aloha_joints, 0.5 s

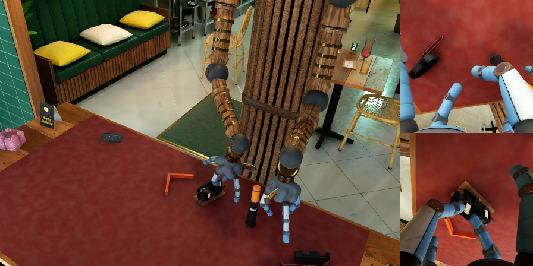R joints -3 16 -45 67 4 -94 65, 495 -10 104, -10 -28 -96, 94 -34 0, 20, tips 0 -19 179, 115 0 177, 0 21 178, -115 0 177. L joints 15 10 -10 84 2 -94 117, 614 302 189, 0 0 -100, 53 -85 0, 36, tips 0 28 179, 146 0 157, 0 -27 179, -146 0 158. Torso joints 703. Base. Camera 1633 504 1267, -71 -40 -58, -51 86 4
[0.254, 0.177, -0.169, 1.466, 0.029, -1.637, 2.044, 0.18, 0.000, 0.028, 0.179, 0.146, 0.000, 0.157, 0.000, -0.027, 0.179, -0.146, 0.000, 0.158, -0.052, 0.283, -0.785, 1.162, 0.070, -1.636, 1.133, 0.10, 0.000, -0.019, 0.179, 0.115, 0.000, 0.177, 0.000, 0.021, 0.178, -0.115, 0.000, 0.177, 0.703, 0.000, 0.000, 0.000]

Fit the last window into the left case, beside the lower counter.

[0.254, 0.177, -0.169, 1.466, 0.029, -1.637, 2.044, 0.18, 0.000, 0.029, 0.179, 0.146, 0.000, 0.158, 0.000, -0.027, 0.179, -0.146, 0.000, 0.157, -0.059, 0.284, -0.784, 1.130, 0.072, -1.605, 1.136, 0.02, 0.000, -0.013, 0.176, 0.116, 0.000, 0.177, 0.000, 0.013, 0.174, -0.115, 0.000, 0.177, 0.703, 0.000, 0.000, 0.000]
